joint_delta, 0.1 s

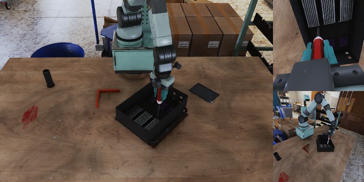R joints -20 35 -2 107 2 37 60, 445 116 198, 0 0 -100, -69 -73 0, 27. Camera 1176 1 897, -74 1 -67, 1 100 0

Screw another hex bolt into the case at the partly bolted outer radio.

R500521500503501475498473
